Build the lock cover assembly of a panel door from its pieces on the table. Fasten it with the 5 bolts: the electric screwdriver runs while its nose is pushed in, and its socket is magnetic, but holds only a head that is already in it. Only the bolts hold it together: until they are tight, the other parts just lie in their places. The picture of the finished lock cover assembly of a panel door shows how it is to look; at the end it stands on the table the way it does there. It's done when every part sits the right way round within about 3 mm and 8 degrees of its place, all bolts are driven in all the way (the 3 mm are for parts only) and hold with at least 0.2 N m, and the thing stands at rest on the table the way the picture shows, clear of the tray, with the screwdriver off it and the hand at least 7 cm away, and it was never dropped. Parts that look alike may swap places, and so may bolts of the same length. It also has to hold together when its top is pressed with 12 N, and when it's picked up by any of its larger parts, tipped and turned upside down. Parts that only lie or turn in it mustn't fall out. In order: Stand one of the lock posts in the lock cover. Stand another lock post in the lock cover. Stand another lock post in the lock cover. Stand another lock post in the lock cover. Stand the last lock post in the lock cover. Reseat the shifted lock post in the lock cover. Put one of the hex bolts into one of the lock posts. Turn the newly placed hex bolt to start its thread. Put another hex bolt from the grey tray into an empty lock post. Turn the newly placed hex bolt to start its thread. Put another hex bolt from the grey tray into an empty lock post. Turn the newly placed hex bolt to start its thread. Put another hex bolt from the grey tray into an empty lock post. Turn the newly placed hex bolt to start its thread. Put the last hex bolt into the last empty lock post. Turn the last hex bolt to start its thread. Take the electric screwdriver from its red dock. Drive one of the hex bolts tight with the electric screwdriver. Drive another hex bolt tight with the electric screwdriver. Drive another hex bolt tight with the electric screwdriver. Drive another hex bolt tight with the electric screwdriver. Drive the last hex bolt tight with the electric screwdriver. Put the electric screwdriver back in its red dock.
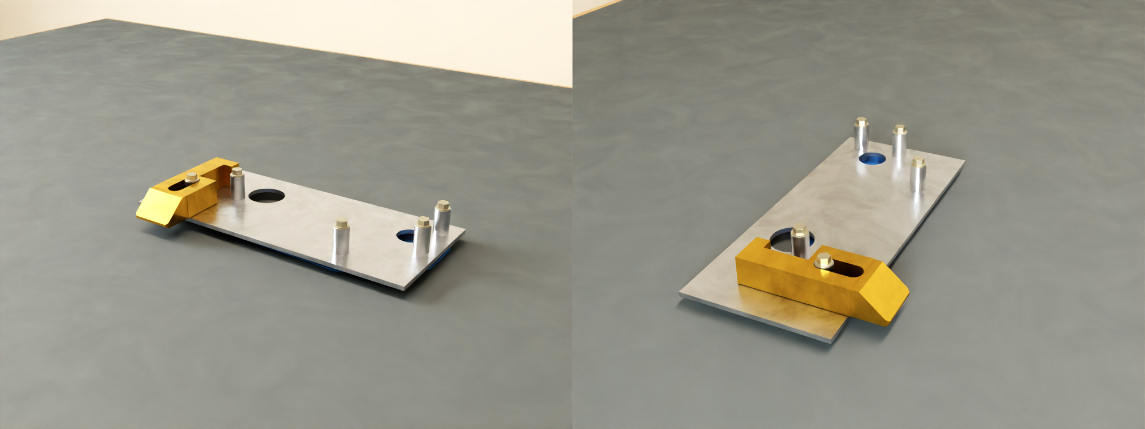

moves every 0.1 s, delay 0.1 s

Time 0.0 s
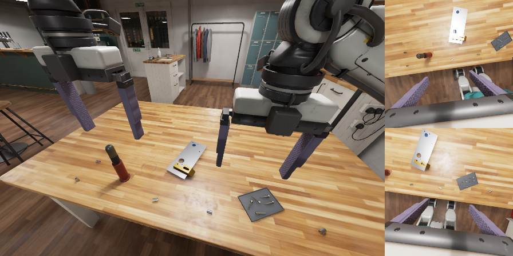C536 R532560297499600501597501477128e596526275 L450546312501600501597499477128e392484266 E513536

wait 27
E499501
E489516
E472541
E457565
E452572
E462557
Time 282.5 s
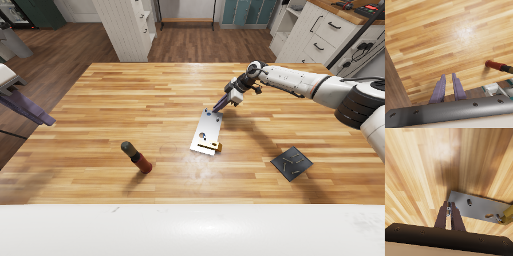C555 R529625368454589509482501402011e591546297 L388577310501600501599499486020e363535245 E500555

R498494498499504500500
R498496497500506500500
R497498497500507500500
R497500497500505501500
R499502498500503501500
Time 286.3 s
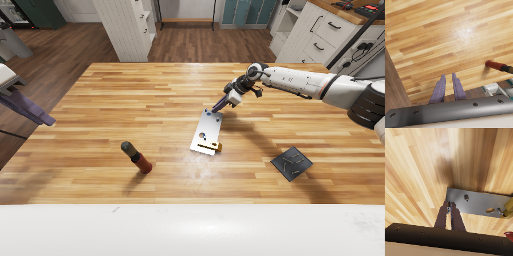C555 R527623366455588514471500404011e595543296 L388577310501600501599499486020e363535245 E500555

R499504500
R499503500
R500503500
hold
hold
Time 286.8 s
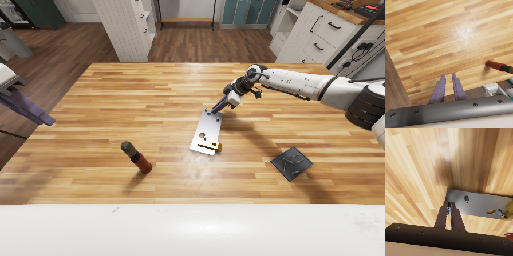C555 R527625366455588514471500404011e594544296 L388577310501600501599499486020e363535245 E500555

R500501500500500499514
R500501500500500499508
hold
hold
hold
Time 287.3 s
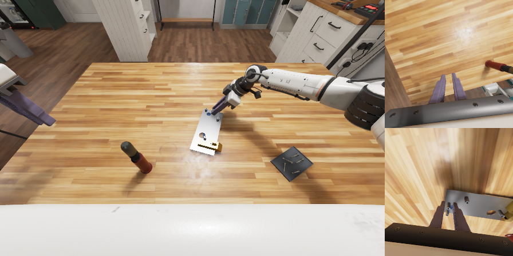C555 R527626366456589514471501404019e594544296 L388577310501600501599499486020e363535245 E500555

hold
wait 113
R500498500
R500495500
R500490501
R500487500
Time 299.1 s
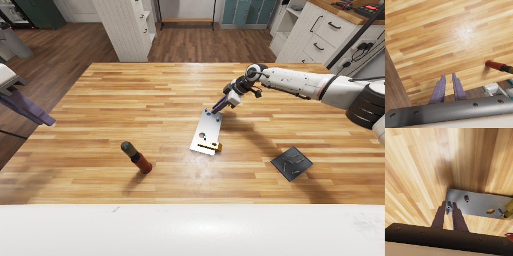C555 R527624366456589514471501404019e594544296 L388577310501600501599499486020e363535245 E500555

R502485497500499501500
R505483494500497501500
R512483488500493502500
R517486481500489503500
R522491475500486504500
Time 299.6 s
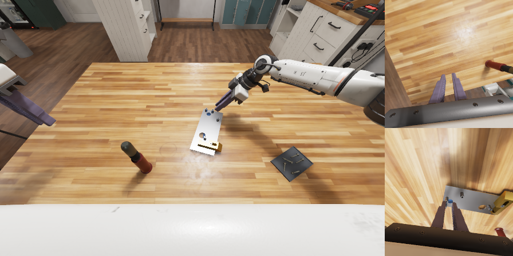C555 R531615362453587511479501402019e599540293 L388577310501600501599499486020e363535245 E500555

R526496471500483505500
R528498470500482505500
R529499469499482505500
R529500468499482505500
R529499468499482505500e514500486
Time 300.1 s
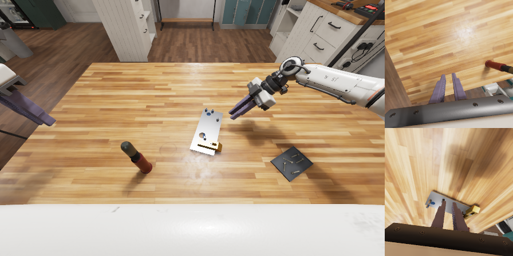C555 R546613346444583494511501401019e612542284 L388577310501600501599499486020e363535245 E500555

R529500468498482505500
R529501470498483505500
R529502469497483505500
R530501468497482504500
R530502469497482504500
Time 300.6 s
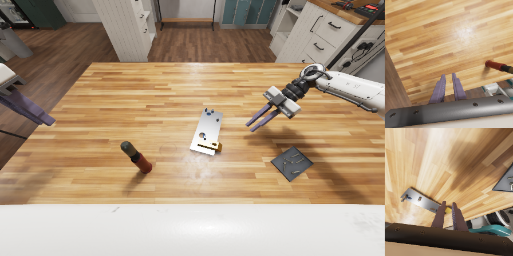C555 R563613328442577473543501410019e618543277 L388576310501600501599499486020e363535245 E500555

R530502469497482504500
R530503468497482503500
R530505468497482503500
R530506468496482503500
R530508468495482503500
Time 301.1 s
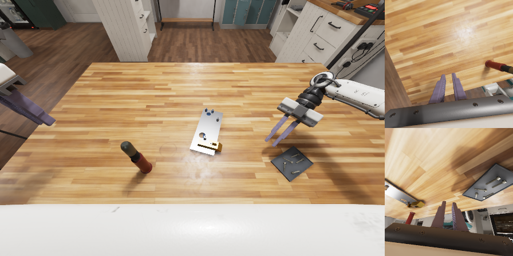C555 R579615311450571450571501430019e620545274 L388576310501600501599499486020e363535245 E500555

R528511470496483502500
R525513473496484502500
R520513478496486502500e497503503
R514513484497489501500
R508509492499494500500
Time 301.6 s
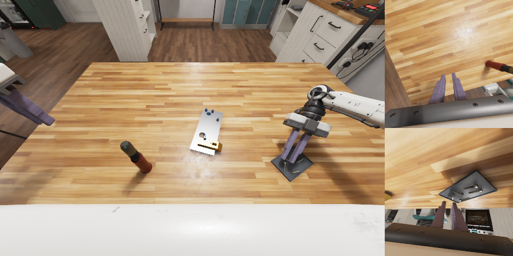C555 R593621296464564432588500453019e620547273 L388576310501600501599499486020e363534245 E500555

R504505496500497500500
R502503499
hold
hold
hold
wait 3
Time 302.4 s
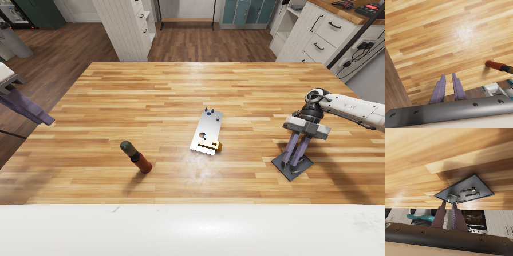C555 R595623294467564431590500457019e619548274 L388576310501600501599499486020e363535245 E500555

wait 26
R499502500499500500500
R499505500
R500508500
R500509501
R500508501
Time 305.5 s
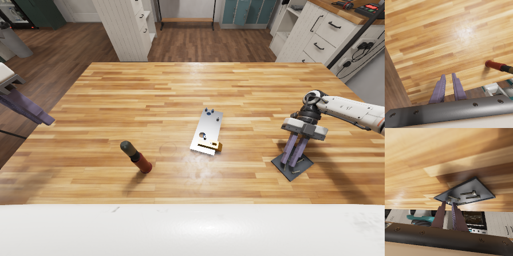C555 R594626295467563430590500457019e618549275 L388576310501600501599499486020e363535245 E500555

R500505500
hold
hold
R500501500500500500488
hold
hold
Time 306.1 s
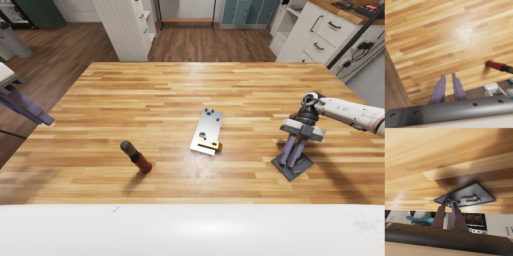C555 R594628295467563430590500457019e617550276 L388576310501600501599499486020e363535245 E500555

hold
hold
hold
hold
R500500500500500500490
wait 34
R500498500
R498494500502500499500
R494488501505500498500
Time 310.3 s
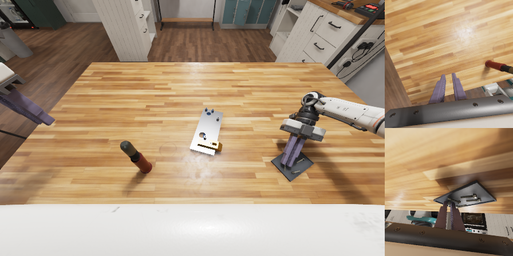C555 R594627295467564430590500457010e617550275 L388576310501600501599499486020e363535245 E500555

R490483502508500497500
R483481505511501495500
R476481506514501494500
R471483507516501494500
R468486510516501493500
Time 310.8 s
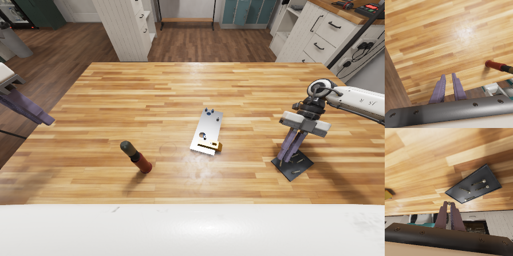C555 R585617297474580446590500457010e625542267 L388576310501600500599499486020e363535245 E500555

R466489511516501493500
R465491511517501494500
R464492510517501494500e498491504
R465493510517501493500
R465495510517500493500
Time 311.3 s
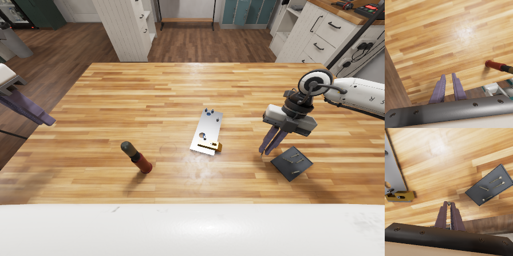C555 R565613303486596475590502456010e626538266 L388577310501600500599499486020e363535245 E500555

R465496509516500493500
R466497509516501493500
R466498509517501493500
R465498510517500493500e471497533
R464498511517500492500
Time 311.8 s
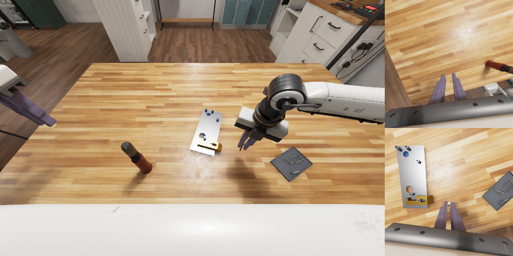C555 R546611308500600508590503456010e618537278 L388577310501600501599499486020e363534245 E500555

R464499511517501492500
R465500510517501493500
R466503509516500493500
R467505508515500493500
R473506507513500494500
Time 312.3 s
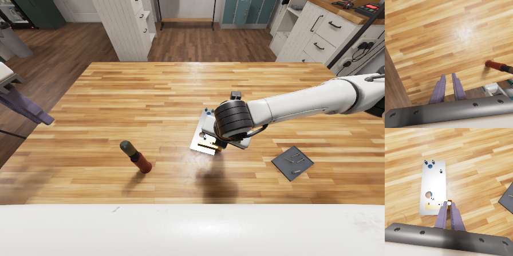C555 R526610314515591538590504456010e592536298 L388575310501600501599499486020e363535245 E500555

R481507506511500496500
R490507504507500498500
R495506501
R498503500
R500501500500500499500
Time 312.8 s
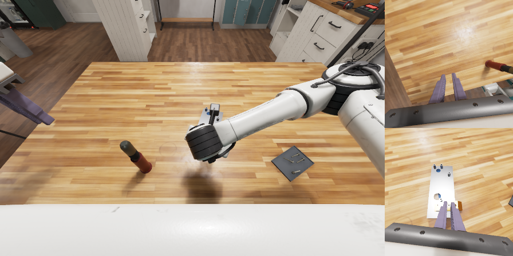C555 R518613316520584550590505457010e575540303 L388575310501600501599499486020e363535245 E500555

hold
hold
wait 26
R500501500
R501503500
R501504500
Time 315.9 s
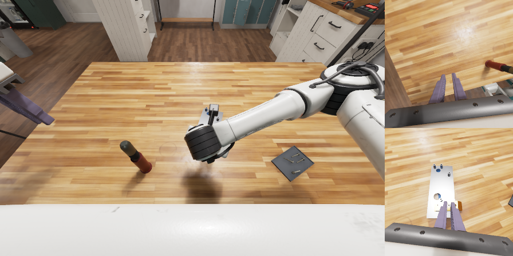C555 R518613316520584550590504457010e575540303 L388575310501600501599499486020e363535245 E500555

R501504501
R501503501
R501503500
hold
R500502500
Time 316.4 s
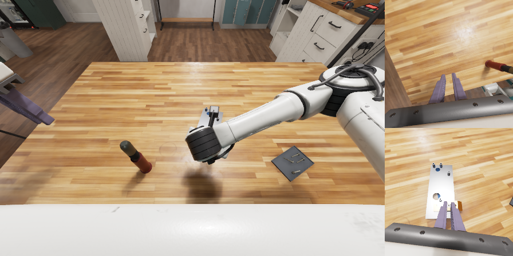C555 R519615316521584550590504457010e575541303 L388575310501600501599499486020e363535245 E500555

R499502500
R499502500
R500501500
hold
hold
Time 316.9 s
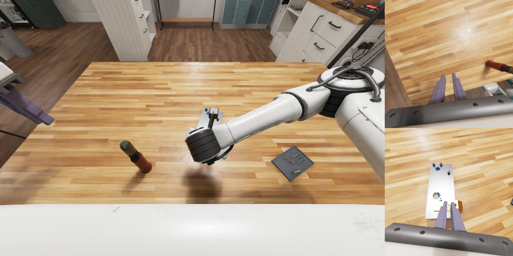C555 R519616316520584550590504457010e575541303 L388575310501600501599499486020e363535245 E500555

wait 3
R500501500
R500502500
R500504500
R500506500
R500507500
R500506500
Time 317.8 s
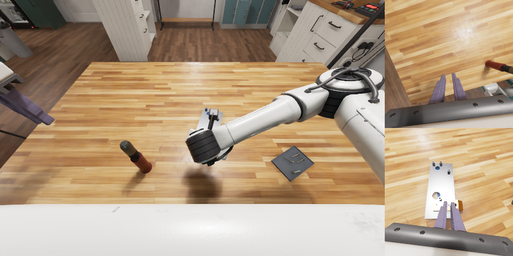C555 R519618316521584550590504457010e575542303 L388575310501600501599499486020e363535245 E500555

R500504500
R500503500
hold
hold
hold
hold
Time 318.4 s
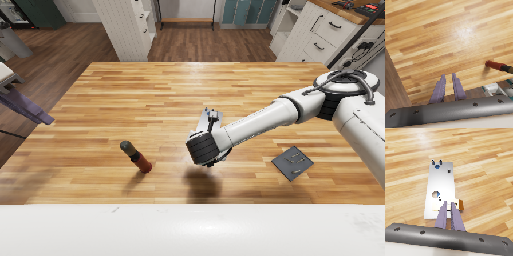C555 R519620316521584551590504457010e574543303 L388575310501600501599499486020e363535245 E500555

hold
R500501500500500500515
R500501500500500500509
hold
hold
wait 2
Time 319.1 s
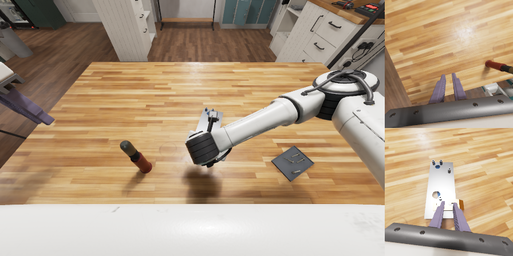C555 R519620316521584551590504457021e574543303 L388575310501600501599499486020e363535245 E500555

hold
hold
hold
hold
hold
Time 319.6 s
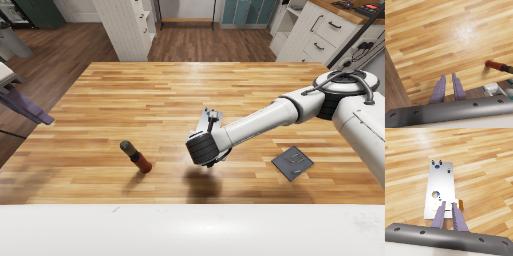C555 R519620316521584551590504457020e574543303 L388575310501600501599499486020e363535245 E500555

hold
hold
hold
hold
hold
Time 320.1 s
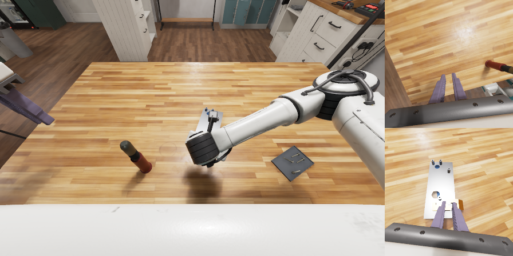C555 R519620316521584551590504457020e574543303 L388575310501600501599499486020e363535245 E500555

hold
hold
hold
hold
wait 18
R500501500499499501500
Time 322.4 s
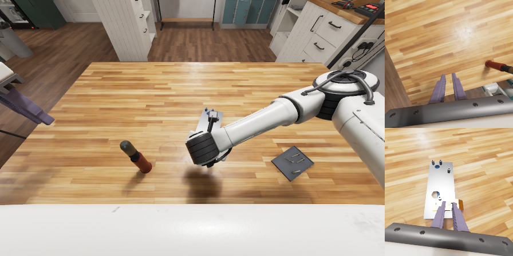C555 R519620316521584551590504457020e574543303 L388575310501600501599499486020e363535245 E500555

R500501500496497502500
R500501500493495503500
R500501501490493504500
R501500501487491504500
R501500502486490504500
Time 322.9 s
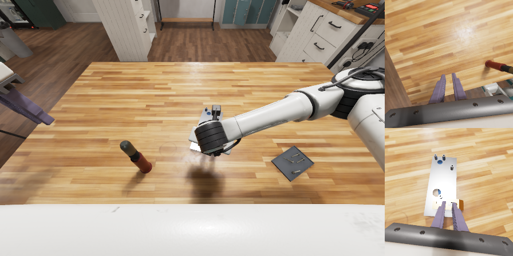C555 R519620316512591541593503465019e581541302 L388575310501600501599499486020e363535245 E500555

R500500501486490504500
R500500501486490503500
R501501501486490502500
R500501501485490501500
R500500501486491501500
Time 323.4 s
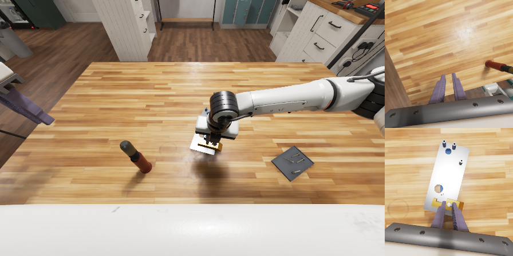C555 R519620317502599516599501483019e591538298 L388575310501600501599499486020e363535245 E500555

R500500501489493501500
R501501500493492500500
R500500500497484500500
R500500500499475500500
R500500501500466500500
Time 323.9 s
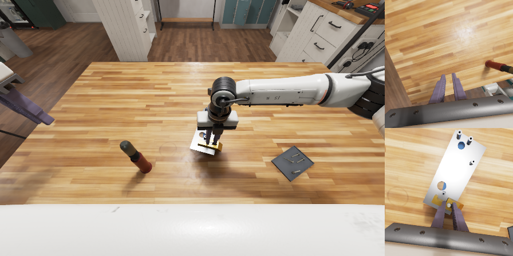C555 R519620317500600501600500507019e590538298 L388575310501600501599499486020e363535245 E500555

R500500501501464500500
R500500501501478500500
hold
hold
R500500500500500500487
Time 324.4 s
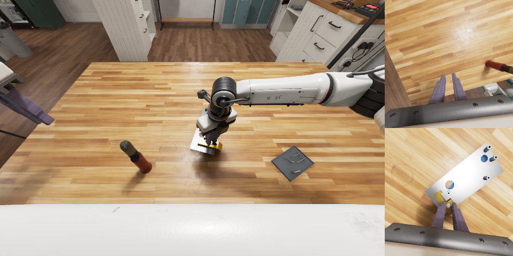C555 R519620318499600502589500546019e591538298 L388575310501600501599499486020e363535245 E500555

hold
hold
hold
hold
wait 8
R500501499499501499500
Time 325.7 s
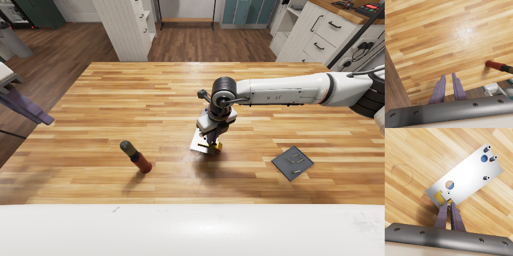C555 R519620318499600502589500546011e591538298 L388575310501600501599499486020e363535245 E500555

hold
R500502498499500500500
hold
R499502498
hold
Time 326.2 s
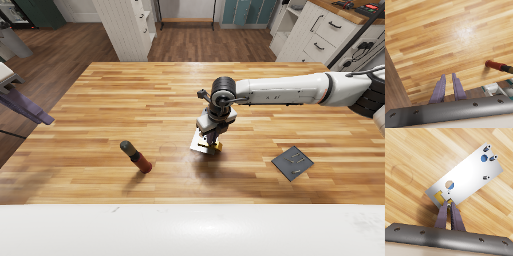C555 R519620318500600501589500545011e590538299 L388575310501600501599499486020e363535245 E500555

R499502497
R500502497
R502502497
hold
R502502498
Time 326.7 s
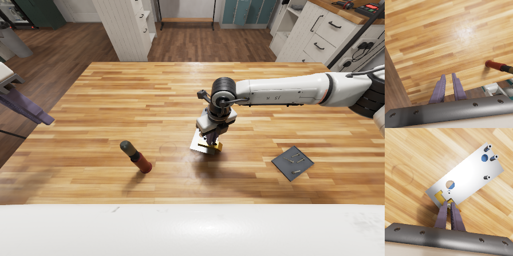C555 R519621317499600501589500545011e590538298 L388575310501600501599499486020e363535245 E500555

R502502499
R502502500
hold
R500502500
R499501500
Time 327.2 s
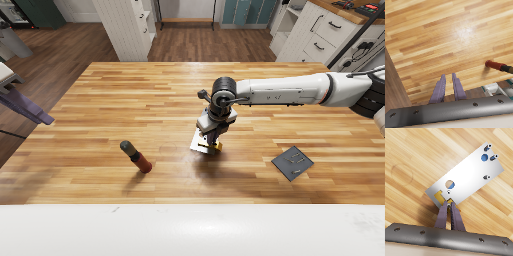C555 R519621317499600501589500545011e591538298 L388575310501600501599499486020e363535245 E500555

R499501499
R500501499
R500502499
R500502499499502500500
R501502499499511500500
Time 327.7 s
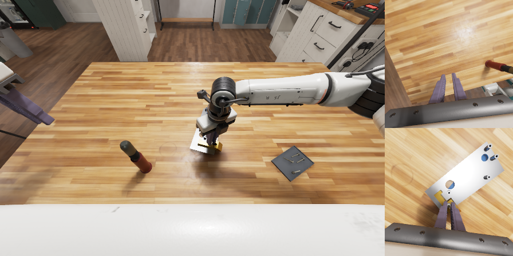C555 R519621317500600501590500545011e590538299 L388575310501600501599499486020e363535245 E500555

R501502499500523500500
R501502499500536500500
R501502499499545500500e500501500
R500502499499548500500 Le500497499
R500502499499549500500
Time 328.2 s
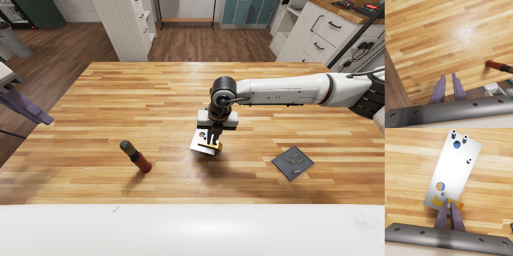C555 R519620317499600501599501485011e591538298 L388575310501600500599499486020e363535245 E500555

R500503499499549500500
R499503499500549500500
R499502499500549501500
R499502499500549501500
R500502499499549501500
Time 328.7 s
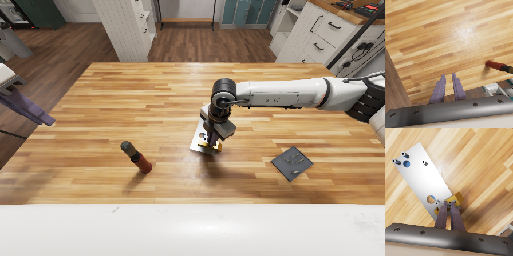C555 R519622317499600501546501411011e591541298 L388576310501600501599499486020e363535245 E500555

R499502499499549501500
R499502500500549501500
R499502500500549500500
R499502500500549500500
R500502501500548500500
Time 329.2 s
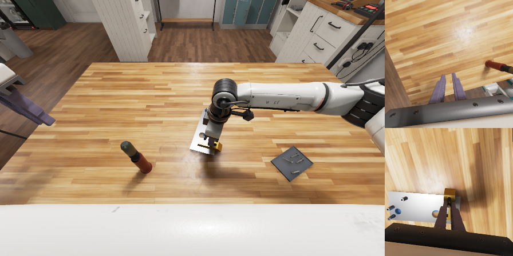C555 R519622317500600500456500410011e592544297 L388576310501600501599499486020e363535245 E500555

R500502501500548501500
R500502501501549501500
R500502501501549500500
R500502501500549500500
R500502501500549500500
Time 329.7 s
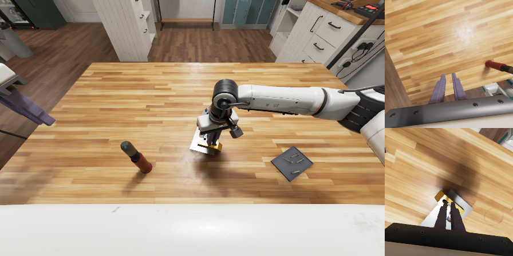C555 R519622317499600501402499482011e592548296 L388576310501600501599499486020e363535245 E500555

R500502501500549500500e498504500
R500502501500549499500
R501502501500549499500
R501502501500549500500
R501502501501547500500
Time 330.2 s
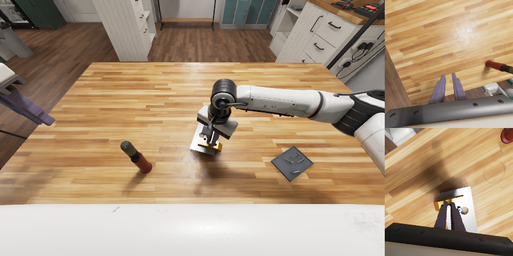C555 R519622317500600501428499569011e592551296 L388576310501600501599499486020e363535245 E500555

R501502501500538500500
R501501501500527500500
R502499501500514500500
R502497501
hold
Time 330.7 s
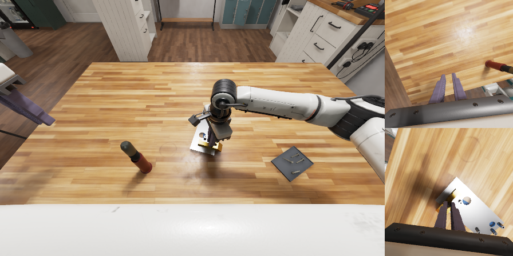C555 R519621317499600501471499596011e592554295 L388576310501600501599499486020e363535245 E500555

R501497501500500499500
hold
hold
hold
R501497502500500500514
R501497502501500500509
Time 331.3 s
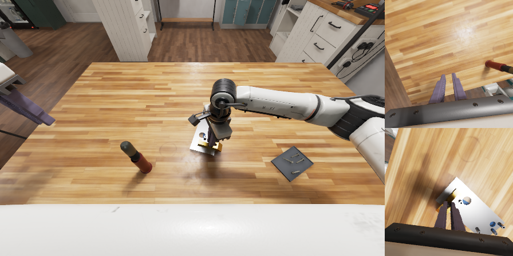C555 R519621317500600500471500596011e591554295 L388576310501600501599499486020e363535245 E500555

hold
R501497501
hold
hold
hold
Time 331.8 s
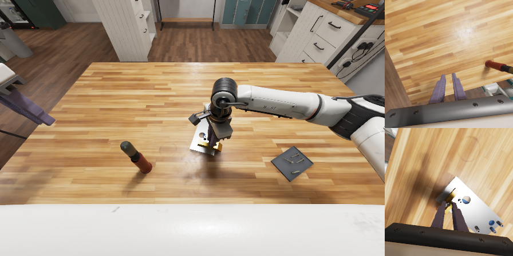C555 R519621317500600501471499596020e592553295 L388576310501600501599499486020e363535245 E500555

hold
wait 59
R500499500
R500497500
R501493500
R502489499499500501497
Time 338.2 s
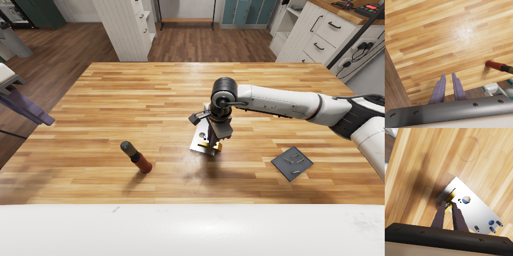C555 R519620317500600501471499596020e591553295 L388576310501600501599499486020e363535245 E500555

R508486498499500502507
R516485497499499504500
R527488495498499506500
R536492494497499508500
R543495492496498509500
